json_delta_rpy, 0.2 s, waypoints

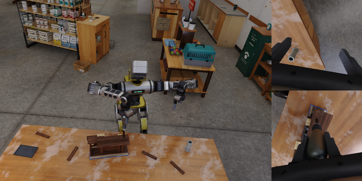R 452 -178 335, 0 0 -100, 87 50 0, 34. L 299 302 300, 0 1 -100, -64 76 1, 110. Base. Camera 1449 -395 1346, -78 22 -58, 22 97 8

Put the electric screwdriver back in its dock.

{"right": {"position": {"x": -1.3, "y": -0.5, "z": 16.0}, "rotation": {"roll": -0.2, "pitch": 0.2, "yaw": 0.0}, "grip": 0.22}, "left": {"position": {"x": -0.4, "y": 0.0, "z": 0.4}}}
